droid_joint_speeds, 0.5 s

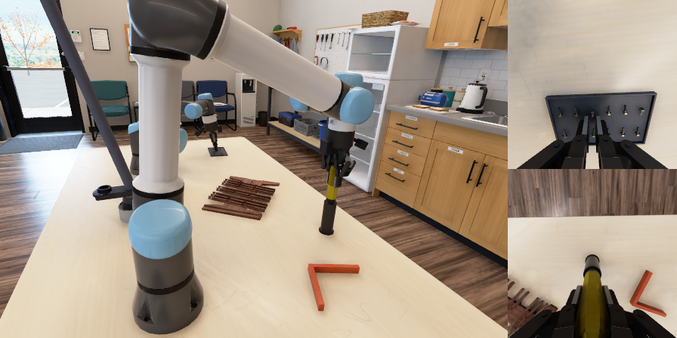R joints -2 6 108 114 90 -1, 566 -300 188, 0 0 -100, -2 -100 0, 29. L joints -46 4 143 152 81 -56, 435 570 34, 17 -3 -98, 18 98 0, 8. Camera 39 -926 521, 36 85 -37, 92 -38 3

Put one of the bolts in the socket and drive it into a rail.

[0.00, 0.00, 0.00, 0.00, 0.00, 0.00, 0.78, 0.00, 0.02, 0.01, 0.04, 0.00, 0.00, 0.89]
